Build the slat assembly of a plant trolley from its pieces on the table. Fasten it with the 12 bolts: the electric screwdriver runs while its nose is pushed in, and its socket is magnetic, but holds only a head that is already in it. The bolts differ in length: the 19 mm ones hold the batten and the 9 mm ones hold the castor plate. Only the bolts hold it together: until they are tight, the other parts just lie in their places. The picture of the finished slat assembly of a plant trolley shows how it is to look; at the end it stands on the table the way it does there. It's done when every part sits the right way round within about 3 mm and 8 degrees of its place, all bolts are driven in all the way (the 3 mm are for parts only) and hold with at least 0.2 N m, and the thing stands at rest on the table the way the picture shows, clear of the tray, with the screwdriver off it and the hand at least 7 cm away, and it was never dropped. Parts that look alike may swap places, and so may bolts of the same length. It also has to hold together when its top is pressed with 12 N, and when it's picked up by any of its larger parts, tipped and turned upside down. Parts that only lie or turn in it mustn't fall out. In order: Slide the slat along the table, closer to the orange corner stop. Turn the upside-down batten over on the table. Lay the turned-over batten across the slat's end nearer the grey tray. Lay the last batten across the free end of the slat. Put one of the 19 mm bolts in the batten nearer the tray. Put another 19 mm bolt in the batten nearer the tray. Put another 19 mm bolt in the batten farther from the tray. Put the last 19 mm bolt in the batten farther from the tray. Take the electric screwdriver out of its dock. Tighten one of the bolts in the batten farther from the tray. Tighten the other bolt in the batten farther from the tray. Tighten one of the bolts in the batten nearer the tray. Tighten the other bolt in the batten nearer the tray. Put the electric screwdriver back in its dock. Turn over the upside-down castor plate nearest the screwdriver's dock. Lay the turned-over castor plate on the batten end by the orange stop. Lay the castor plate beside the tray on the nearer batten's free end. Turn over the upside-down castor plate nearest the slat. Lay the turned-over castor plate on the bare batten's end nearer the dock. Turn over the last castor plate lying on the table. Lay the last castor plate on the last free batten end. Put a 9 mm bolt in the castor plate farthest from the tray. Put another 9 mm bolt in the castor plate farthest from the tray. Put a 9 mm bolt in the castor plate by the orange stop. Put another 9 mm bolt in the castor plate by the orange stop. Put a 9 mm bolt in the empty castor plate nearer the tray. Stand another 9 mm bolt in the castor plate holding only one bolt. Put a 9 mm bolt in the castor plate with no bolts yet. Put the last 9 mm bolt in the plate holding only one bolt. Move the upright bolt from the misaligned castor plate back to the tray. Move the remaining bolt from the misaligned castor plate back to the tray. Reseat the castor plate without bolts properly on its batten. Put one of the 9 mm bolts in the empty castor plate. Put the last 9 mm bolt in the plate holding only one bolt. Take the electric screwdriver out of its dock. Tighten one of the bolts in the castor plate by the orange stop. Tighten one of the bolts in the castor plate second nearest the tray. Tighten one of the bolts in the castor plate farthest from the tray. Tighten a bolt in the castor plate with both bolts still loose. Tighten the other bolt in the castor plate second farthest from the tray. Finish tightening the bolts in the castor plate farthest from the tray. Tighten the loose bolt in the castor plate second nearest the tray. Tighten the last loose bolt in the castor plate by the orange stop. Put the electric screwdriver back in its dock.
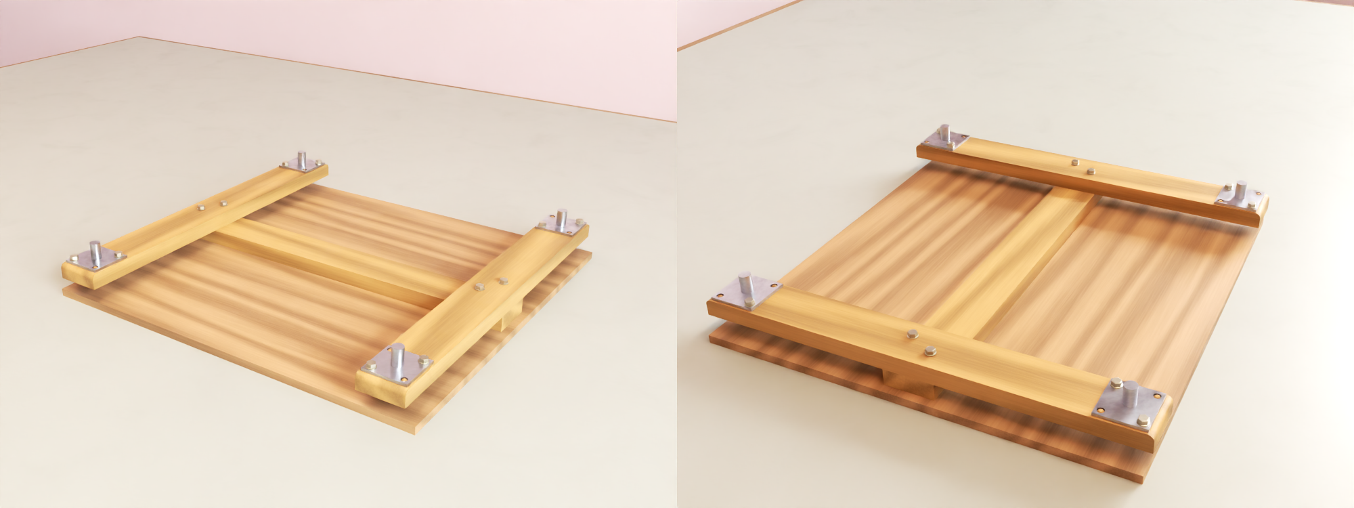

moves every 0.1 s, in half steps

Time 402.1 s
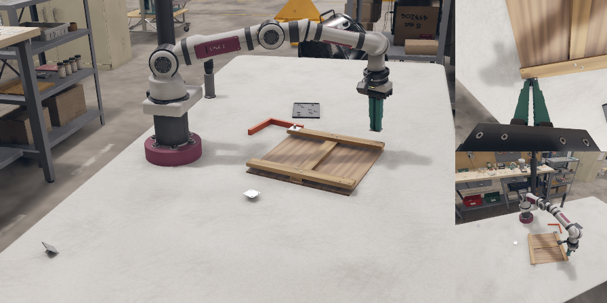C524 R603644605509599510429499571006

R505504488
hold
hold
hold
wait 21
R500502500
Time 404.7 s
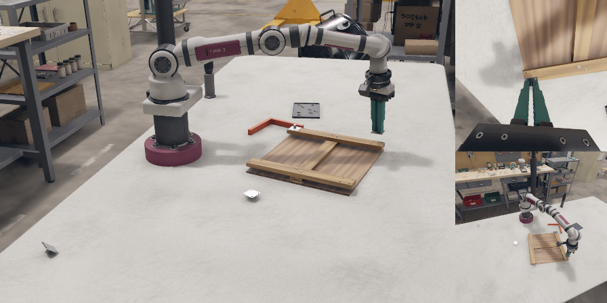C524 R604644603509599510430499571006

R500508500
R499514498
R499520498500498500500
R499522498
R500522500
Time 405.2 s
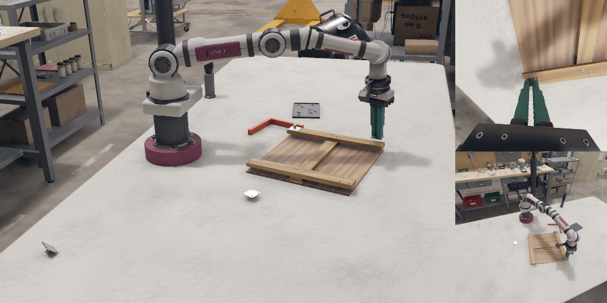C524 R603649603509599511429499570006

R500520500
R502516499
R500510500
R501508502
R501506502
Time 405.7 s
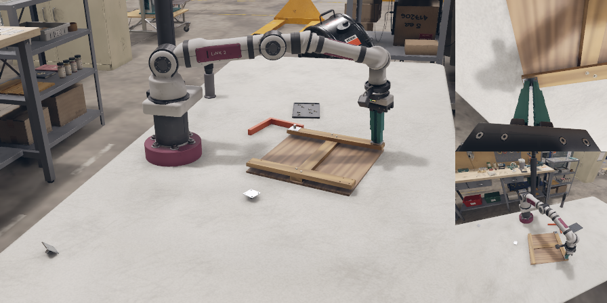C524 R604652603509599510429499570006

R500506500
hold
R500504500
hold
R500502500
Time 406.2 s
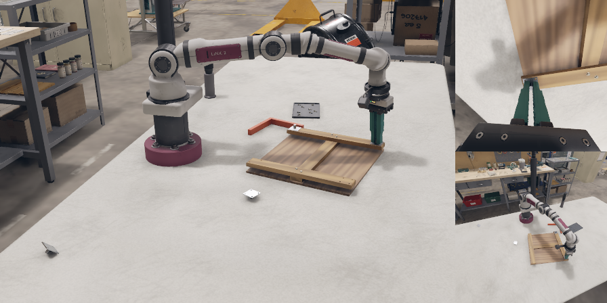C524 R603653603509599510429499571006

hold
hold
hold
R500502500500500500537
hold
R500500500
